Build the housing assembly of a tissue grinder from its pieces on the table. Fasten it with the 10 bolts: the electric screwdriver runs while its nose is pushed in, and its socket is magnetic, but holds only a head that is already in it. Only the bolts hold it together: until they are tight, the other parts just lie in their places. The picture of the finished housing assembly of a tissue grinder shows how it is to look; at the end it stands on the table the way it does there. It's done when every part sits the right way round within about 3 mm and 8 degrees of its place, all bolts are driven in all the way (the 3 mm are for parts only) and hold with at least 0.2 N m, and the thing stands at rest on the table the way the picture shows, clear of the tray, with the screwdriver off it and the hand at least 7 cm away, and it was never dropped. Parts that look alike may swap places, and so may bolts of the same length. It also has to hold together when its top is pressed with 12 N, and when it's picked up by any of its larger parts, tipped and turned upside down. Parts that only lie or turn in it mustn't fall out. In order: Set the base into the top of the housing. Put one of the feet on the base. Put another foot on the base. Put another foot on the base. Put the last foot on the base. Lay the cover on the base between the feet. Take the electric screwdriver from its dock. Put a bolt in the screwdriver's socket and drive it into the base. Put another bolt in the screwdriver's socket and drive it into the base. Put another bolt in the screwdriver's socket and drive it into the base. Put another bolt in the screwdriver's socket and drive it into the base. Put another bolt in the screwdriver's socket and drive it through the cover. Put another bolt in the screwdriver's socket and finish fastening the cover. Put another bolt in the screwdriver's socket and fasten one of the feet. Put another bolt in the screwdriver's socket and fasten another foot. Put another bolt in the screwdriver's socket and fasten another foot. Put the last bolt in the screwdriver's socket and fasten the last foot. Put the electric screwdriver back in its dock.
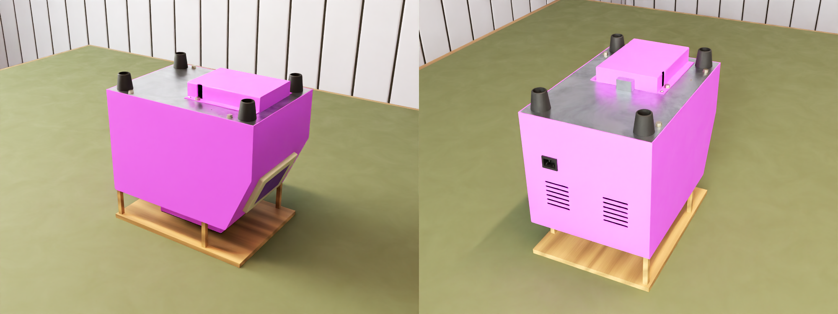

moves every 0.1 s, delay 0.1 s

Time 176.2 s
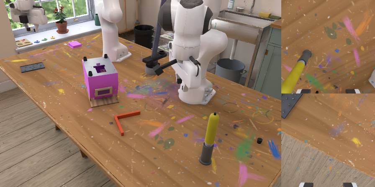C532 R354601573500600499595500470036e440516650 L539608436500600500478499598042e583517540

L554501494
L554501496
L555500496
L557500496
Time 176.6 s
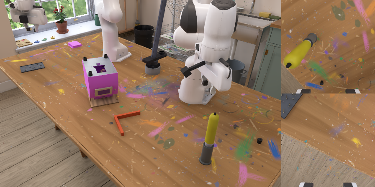C532 R354601573500600499595500470036e440516650 L562608433499600500478500598042e586518544

L557501497
L554504498
L549512498
L544522499
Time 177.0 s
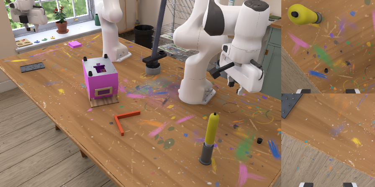C532 R354601573500600499595500470036e440516650 L585610432499600500478500598042e588518546

L538534503
L532543507
L530546508
L530545506500500500500
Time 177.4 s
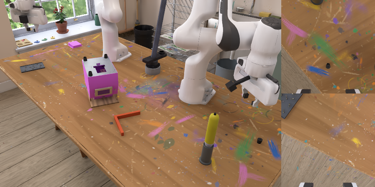C532 R354601573500600499595500470036e440516650 L600625433499600500478500598042e587517539

L529546505
L527549506
L527549506
L528547506
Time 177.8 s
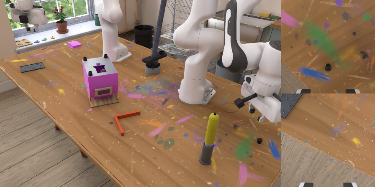C532 R354601573500600499595500470036e440516650 L612644436498600501478499598042e584516521

L527542507e477515437
L524538508
L517529506
R500500500 L510519503
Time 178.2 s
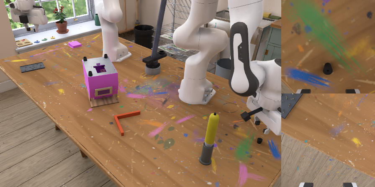C532 R354601573500600499595500470036e440516650 L623661439499600500478499598042e576522496

L506509501
L502504501
hold
hold
